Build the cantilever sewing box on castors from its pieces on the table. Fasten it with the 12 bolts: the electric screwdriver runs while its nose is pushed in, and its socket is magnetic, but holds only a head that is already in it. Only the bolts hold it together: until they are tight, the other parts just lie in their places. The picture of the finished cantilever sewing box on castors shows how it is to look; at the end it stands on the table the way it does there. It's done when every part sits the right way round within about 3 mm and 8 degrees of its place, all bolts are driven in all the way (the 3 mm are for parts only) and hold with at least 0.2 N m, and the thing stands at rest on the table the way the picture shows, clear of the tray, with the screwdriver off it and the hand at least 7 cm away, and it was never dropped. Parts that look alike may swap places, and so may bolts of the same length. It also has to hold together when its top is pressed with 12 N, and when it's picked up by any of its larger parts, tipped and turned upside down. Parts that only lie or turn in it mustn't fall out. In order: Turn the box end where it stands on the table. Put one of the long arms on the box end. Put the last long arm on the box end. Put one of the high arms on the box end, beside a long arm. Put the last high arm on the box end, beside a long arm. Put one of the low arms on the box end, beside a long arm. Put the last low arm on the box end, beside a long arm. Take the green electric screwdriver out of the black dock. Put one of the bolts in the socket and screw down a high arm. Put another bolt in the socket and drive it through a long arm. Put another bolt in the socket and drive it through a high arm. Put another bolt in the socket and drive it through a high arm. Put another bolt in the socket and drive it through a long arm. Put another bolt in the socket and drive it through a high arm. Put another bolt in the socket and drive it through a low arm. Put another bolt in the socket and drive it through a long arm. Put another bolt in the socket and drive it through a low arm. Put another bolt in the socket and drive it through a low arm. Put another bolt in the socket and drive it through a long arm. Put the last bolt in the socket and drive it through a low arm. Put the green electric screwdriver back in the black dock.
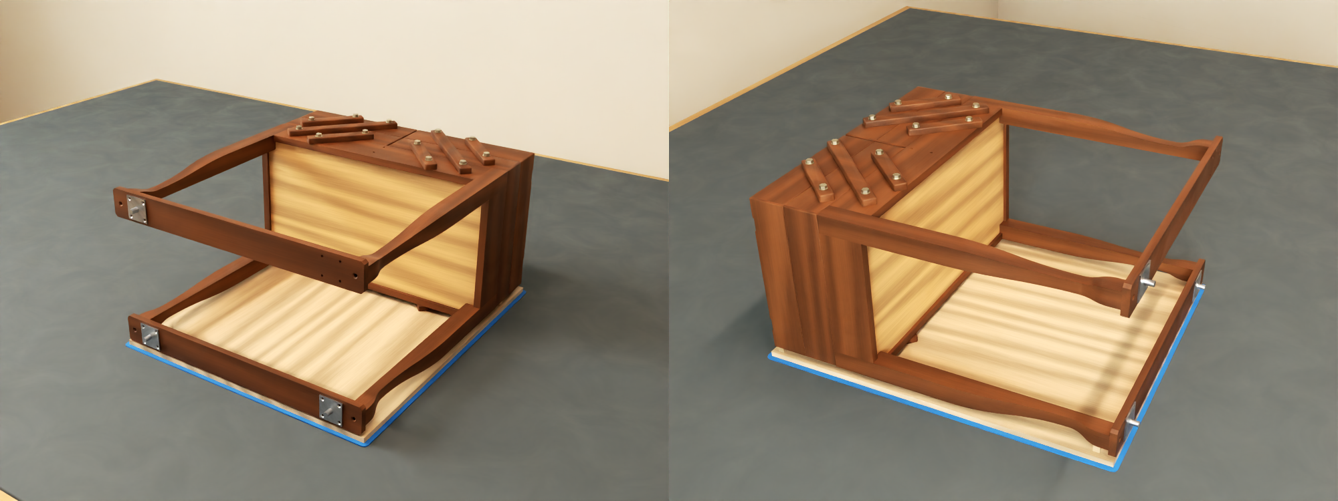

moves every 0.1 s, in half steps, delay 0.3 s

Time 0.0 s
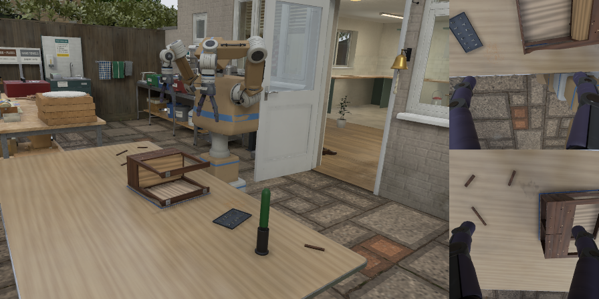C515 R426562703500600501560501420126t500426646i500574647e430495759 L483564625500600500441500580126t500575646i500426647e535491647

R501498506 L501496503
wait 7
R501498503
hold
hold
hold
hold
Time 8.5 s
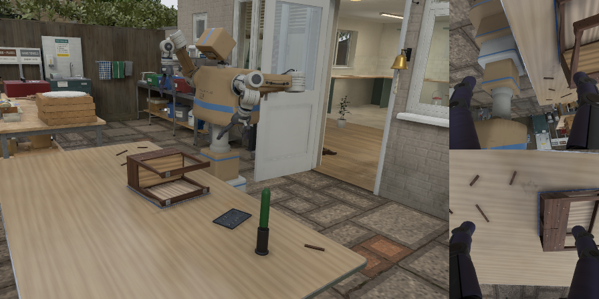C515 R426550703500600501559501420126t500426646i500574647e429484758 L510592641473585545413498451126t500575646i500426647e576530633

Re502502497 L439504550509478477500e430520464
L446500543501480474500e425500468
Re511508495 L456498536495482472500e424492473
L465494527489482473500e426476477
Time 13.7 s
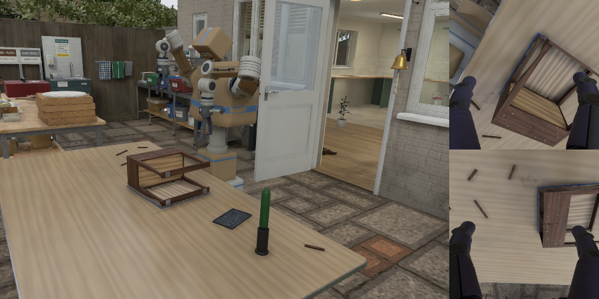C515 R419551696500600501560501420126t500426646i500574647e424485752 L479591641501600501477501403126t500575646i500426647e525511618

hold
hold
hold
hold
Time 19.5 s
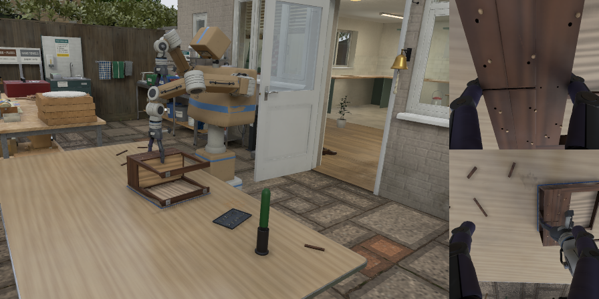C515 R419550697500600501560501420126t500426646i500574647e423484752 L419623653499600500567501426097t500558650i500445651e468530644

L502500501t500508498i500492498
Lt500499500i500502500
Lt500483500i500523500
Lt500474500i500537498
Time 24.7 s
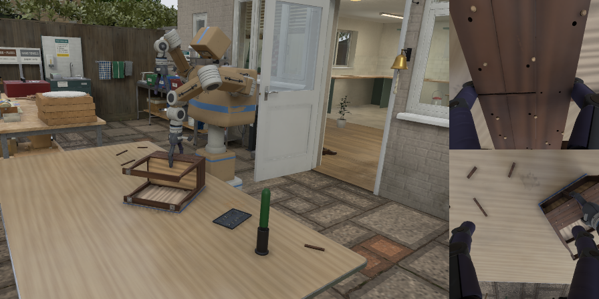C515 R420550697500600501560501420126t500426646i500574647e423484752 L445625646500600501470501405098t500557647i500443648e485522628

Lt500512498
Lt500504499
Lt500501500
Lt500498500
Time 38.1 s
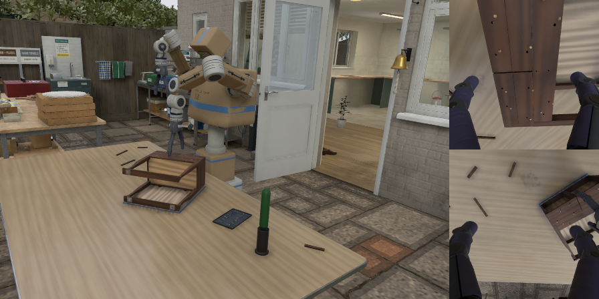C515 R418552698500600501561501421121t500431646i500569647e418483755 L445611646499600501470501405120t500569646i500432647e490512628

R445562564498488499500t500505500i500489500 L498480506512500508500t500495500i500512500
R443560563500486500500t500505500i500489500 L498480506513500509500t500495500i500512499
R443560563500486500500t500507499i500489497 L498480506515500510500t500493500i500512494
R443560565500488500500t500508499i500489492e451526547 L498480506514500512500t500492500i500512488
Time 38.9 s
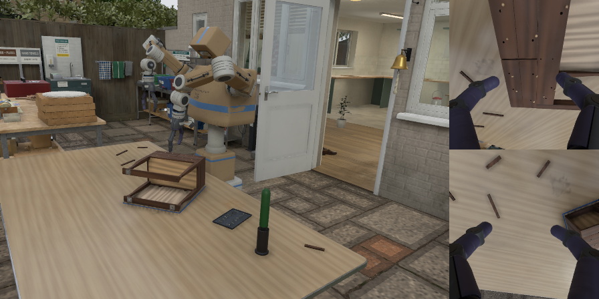C515 R395577722501600500574500432071t500451646i500539642e391491777 L444605648487598516469512406068t500548646i500464638e502512621

R443564566500488500500t500511488i500491499 L500482507515500510500t500488488i500506500
R442562564500488500500t500510490i500495500e462552545 L498480506515500510500t500490492i500505500
R440562563501486503500t500508494i500495500e460566548 L498480506515500510500t500492495
R441560562501486503500t500505498i500496500 L497480505514500512500t500495499
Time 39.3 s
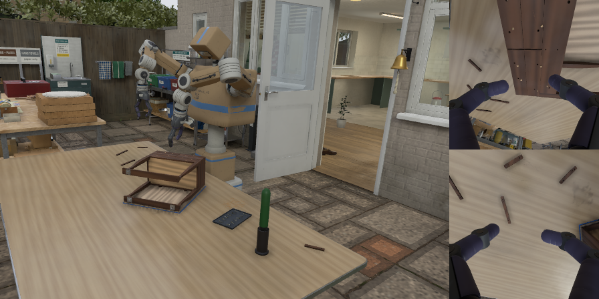C515 R385590733500600500579500439050t500461640i500527631e385497785 L443601649481595525468519407047t500538639i500475631e507514619

R444558561501488503500t500505500e474560545 L498482506514500512500t500495500
R444560561499488502500t500505500 L501480506517502511500t500493500i500501500
R443560563499488502500i500499499e484560542 L501480506515500510500t500495499i500503499
R440560563499486502500t500505498i500495497 L498480506515500510500t500495497i500508496
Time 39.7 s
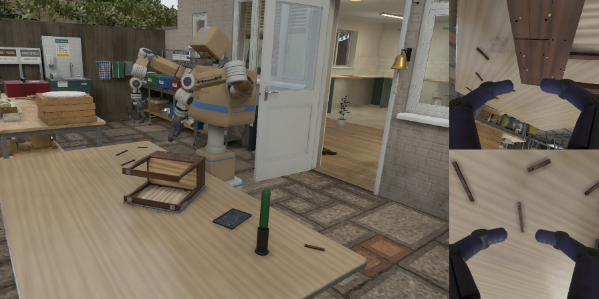C515 R370605748501600500585500448031t500473630i500520631e376512798 L442597650473589536466526409030t500526630i500480631e515517616

R440558563501486503500t500508497i500489495e491558535 L498482506515500510500t500493496i500512494
R444556561501486503500t500509496i500487494 L500484507515500510500t500500501i500498501
R444560561500486500500t500500501i500504502e496556524 L501484506512500511500
R445560559499486502500 L501484506510500510500
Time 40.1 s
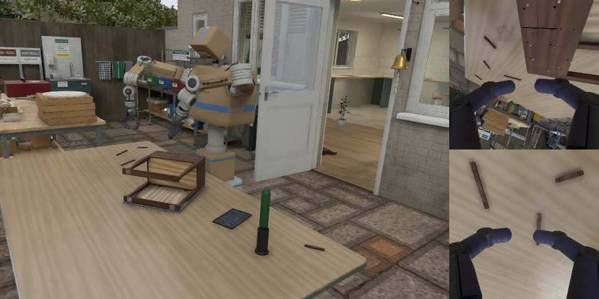C515 R358618760501600500590499456021t500479629i500516629e373523807 L441593651467583545464533413018t500519628i500485629e520519615

R448564554499486502500 L501484506510500507500
R457574546501488503500t500499501 L499486504510500507500
R470580530501492503500i500502501e498560482 L501490503508500506500i500499500
R485574514 L500492500505500503500e503500499
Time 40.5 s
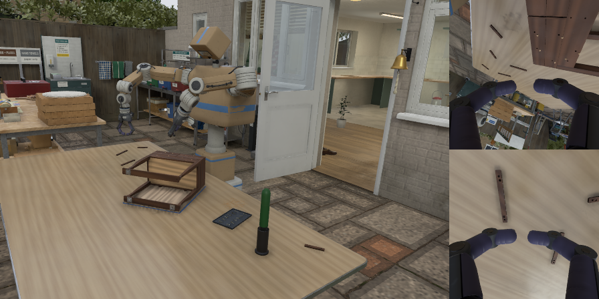C515 R346631773501600500594499466018t500481629i500516629e373533811 L441590652461576552462538416021t500520630i500482630e524522614

R498560503499498502500 L502492501503500502500
R502540497 L503492502503500502500
R504526498 L504496501503500502500
hold
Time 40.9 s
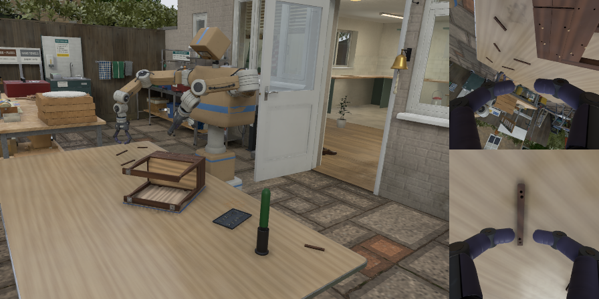C515 R340647778501600500596499470021t500481630i500518631e373544807 L440588653459572555460541418023t500520630i500481630e526522614

R504500501
hold
hold
hold
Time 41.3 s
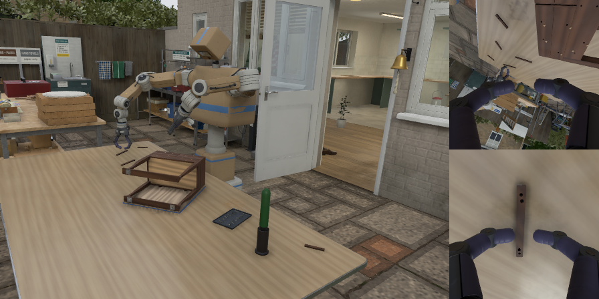C515 R340652778500600500596500471021t500481630i500519631e373546806 L441588653458571557460542418023t500520630i500481630e527523614

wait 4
R498504496
R495512489
R495516487 L502498501
R496516488499500502500
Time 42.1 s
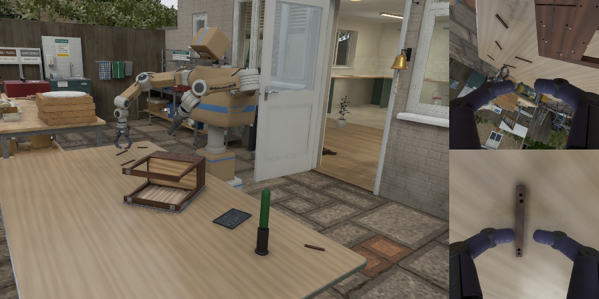C515 R340653778500600500596500471021t500481630i500519631e373546806 L441588653458571557460542418023t500520630i500481630e527523614

R497516491
R496514492
R498510496
R499506497
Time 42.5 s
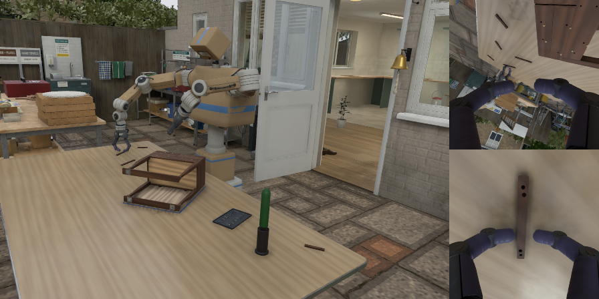C515 R339657775500600499596500471021t500481630i500519631e373550801 L440588653458571557460542418023t500520630i500481630e526523614

R502504501
R503502502
R502500504
hold
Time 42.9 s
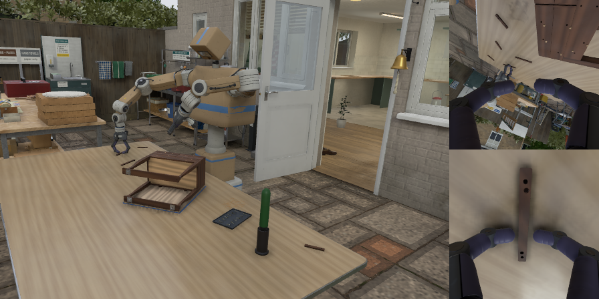C515 R338659774500600499596500471021t500481630i500519631e373552799 L440588653458571557460542418023t500520630i500481630e527523614

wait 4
Rt500501500i500499500
Rt500503499i500496498
Rt500505498i500493497
hold
Ri500495499
Rt500502500
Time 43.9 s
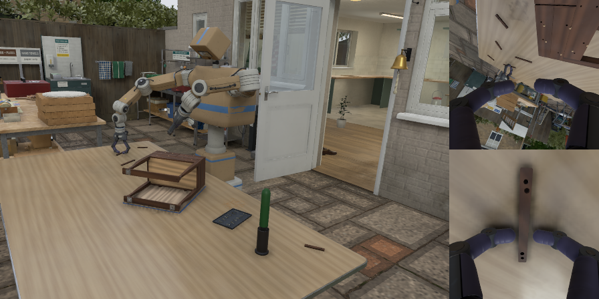C515 R338659775500600499596500471017t500483629i500517629e373552799 L441588653458571557460542418023t500520630i500481630e526523614

Rt500502500i500497500
Rt500503500
Ri500496499
Rt500504500
hold
Rt500504499i500495499
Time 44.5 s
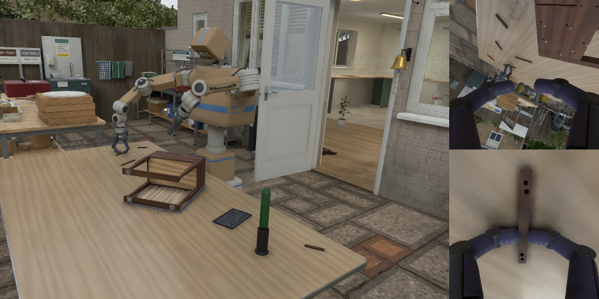C515 R338659775500600499596500471007t500488629i500511629e373552799 L441588653458571557460542418023t500520630i500481630e527523614

Ri500495498
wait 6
L501498503499502502500
R504494501 L498500506498504503500
R503492502 L494502508496508507500
R502490501500498500500t500504498i500494497 L491504513492514512500
R502486501500496500500 L489508517490518515500t500499500
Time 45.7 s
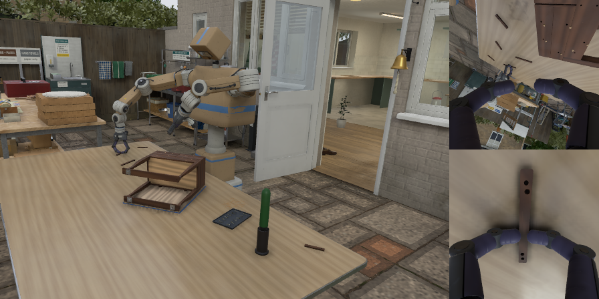C515 R338659775500600499596500471007t500488629i500511629e373552800 L440588653458571557459541419023t500520630i500481630e526523614

R502476501498494499500 L487510520489520517500
R503468502497490498500 L484510520488520518500
R509460497494486498500 L481510521488522518500
R517460490494480498500 L484512520486522517500i500501500
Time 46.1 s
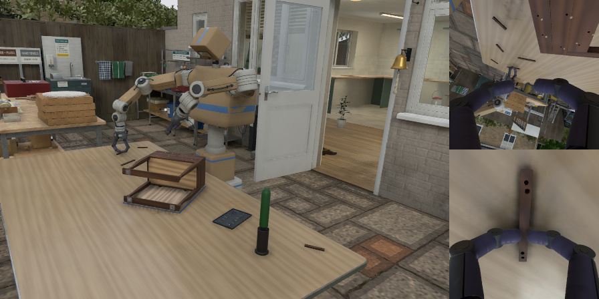C515 R338656775500600499596500473006t500488629i500511629e373550801 L437590656458571557446531422022t500519630i500481630e523523614

R525468478492472497500 L483512518485522519500
R531478468491466496500 L485510519488520518500
R533480462489464495500 L483510518488522518500
R536480461489464495500 L485508519488522518500
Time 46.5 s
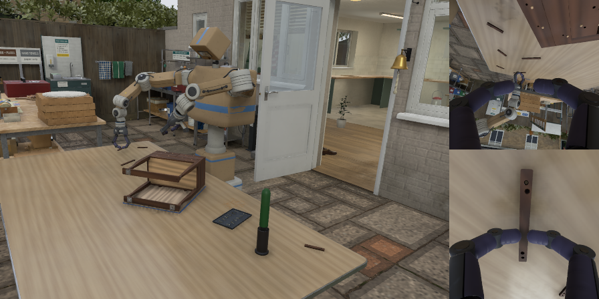C515 R341649772502600495599498487006t500488629i500511629e372544805 L433593660458571557431516430021t500519630i500481630e517524615

R537480460488462497500 L485510519488522518500
R537482460488462497500 L485510519488520518500
R537480460487462498500 L484510520487520520500
R536482461486464500500 L485510519486520517500
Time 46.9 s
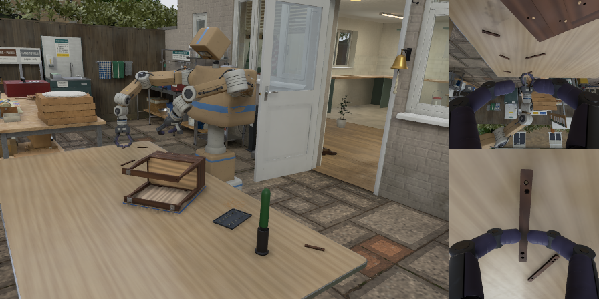C515 R348646764507599488599495514006t500488629i500511629e372542806 L429596664459571557419501441021t500519630i500482630e512525615

R537482460484464499500 L485512519486522517500e467498509
R536482461484464499500e501502496 L485512519488522518500
R537482460486464500500 L485512522488522518500
R539484464486464500500 L487512520488520518500
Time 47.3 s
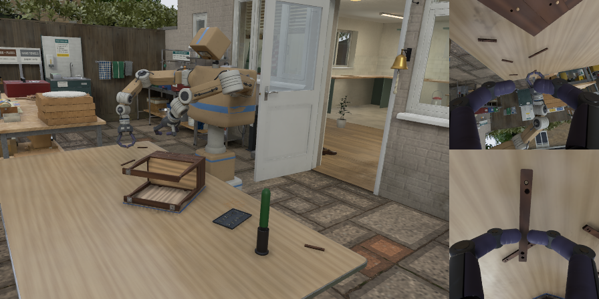C515 R355643756512598481592497540006t500488629i500511629e372540806 L426598667458571557412485455021t500519630i500482630e507525617

R540484462484464502500 L485512519488522518500
R540482462483464503500 L484510520488522518500
R540480462483464503500 L484508520487522520500
R539480464482466502500 L485508519485520519500
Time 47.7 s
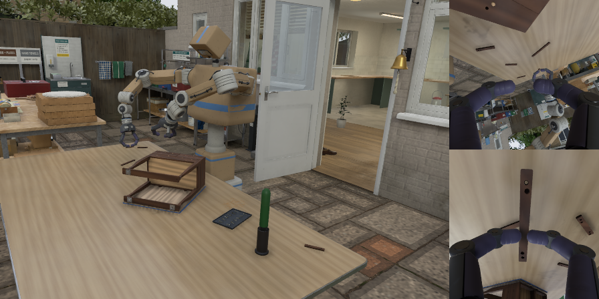C515 R363640747517595474578503563006t500488629i500511629e372540805 L422601672459571557409470471021t500519630i500482630e501525618

R538482463481466504500 L485510519486520517500
R536482461482466505500i500494498 L485512522488522518500
R537482460482466505500 L484514520488522518500
R537480460481466506500i500494497 L483512518488520518500
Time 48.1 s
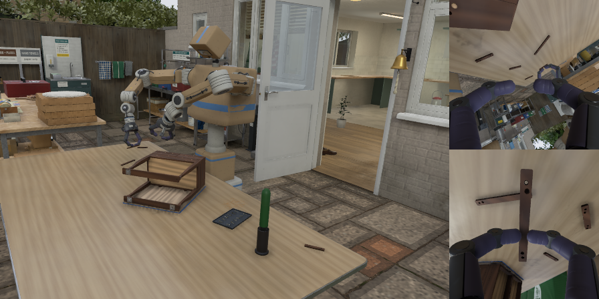C515 R370636739522592468559514579006t500488629i500511629e372539805 L418604676458571557411456489021t500519630i500482630e496526621

R539482461481466506500t500504498i500493497 L483510518488520518500
R540480459478466507500 L484510520488522518500
R539482461478468507500 L484510520488522518500
R536482461480468508500 L486508517486522517500
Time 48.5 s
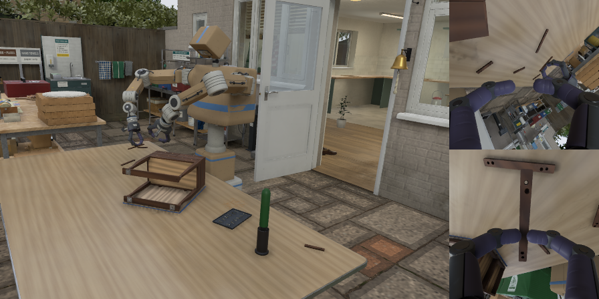C515 R378633730526589462537527589006t500488629i500511630e372539803 L414607679458571557417445507021t500519630i500482630e490528623

R537482460479468510500 L489504517486522517500
R537480460477468509500 L489500512488520518500
R539478461477470509500e500496478 L492498509488520518500
R540478462479470510500 L493496507488522518500e490504508
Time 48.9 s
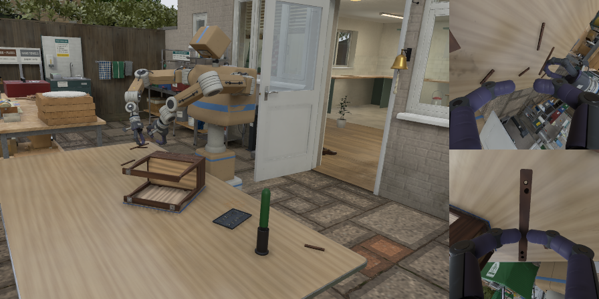C515 R384630723531585457517540590006t500488630i500511630e372539801 L411609683459571557425438524021t500519630i500482630e486529626

R540480462478470511500 L494494505487522520500
R540484462477470513500e500506478 L494494505488522518500
R537480460475472512500 L492488504488522518500
R538484463475472512500 L492500509487520515500
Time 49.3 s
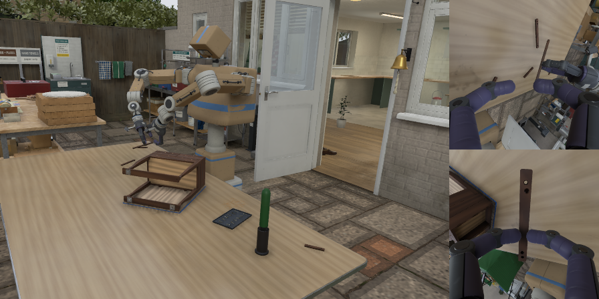C515 R393626714536579451491556583006t500488630i500511630e372539797 L408610685458571557441431542021t500519630i500482630e484529628

R538484463475472512500 L484516523491514513500
R535484463477474513500 L479528534494510508500
R527486470482478509500 L481528531
R519490479488484507500 L488520521499500502500
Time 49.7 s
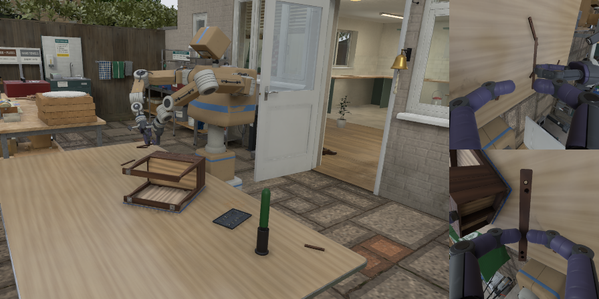C515 R401622705540573445470567568006t500488630i500511630e372540792 L405610687458571557455430555021t500519630i500482630e480528631

R512494489493492503500 L496510509
L501502503
Ri500493496
hold
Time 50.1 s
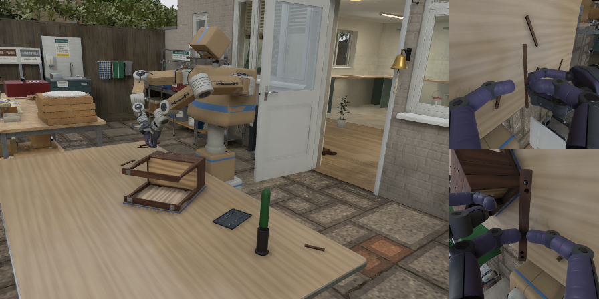C515 R405621701543570443459571557006t500488630i500511630e373541789 L402615692458571557458429557021t500519630i500482630e476533634

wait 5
L500502507
L494512515t500499500i500501500
L490522525t500498499i500503499
L486528527t500496498i500506498
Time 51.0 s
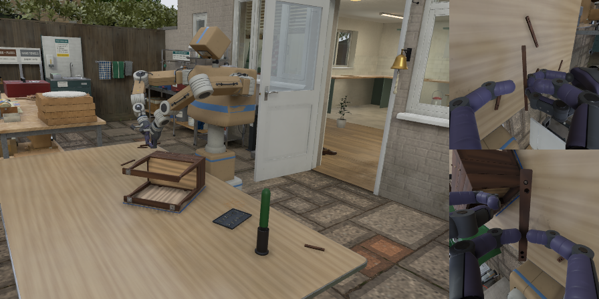C515 R405621701543570443459572556006t500488630i500511630e373541789 L402615692458571557458429557021t500519630i500482630e476533635

L486526524t500495498i500507497
L492518516t500500501i500499501
L496510509
hold
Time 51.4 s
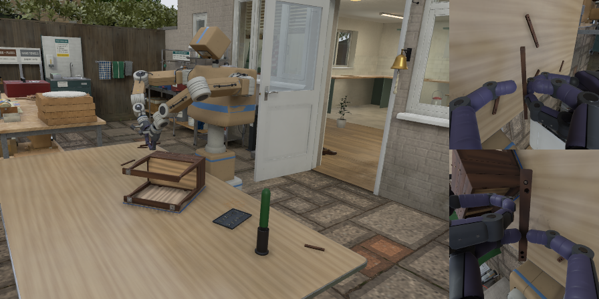C515 R405621701543570443459572557006t500488630i500511630e373541789 L399620697459571557458430557014t500516629i500485629e472538639

hold
Lt500499500i500501500
Lt500499499i500502499
Lt500496498i500506497
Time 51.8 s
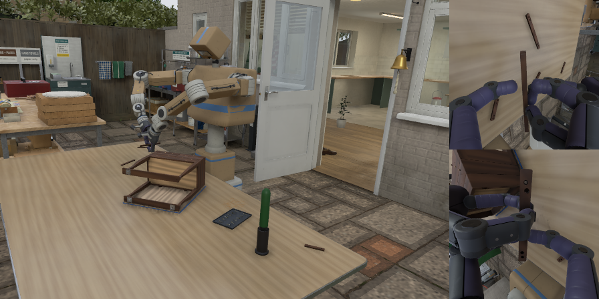C515 R405621701543570443459572556006t500488630i500511630e373541789 L398623698458571557458429557016t500517630i500484630e471540640

Lt500494496i500510495
Lt500493497i500510495
Lt500494498i500508497
Lt500497500i500503500
Lt500497499i500505499
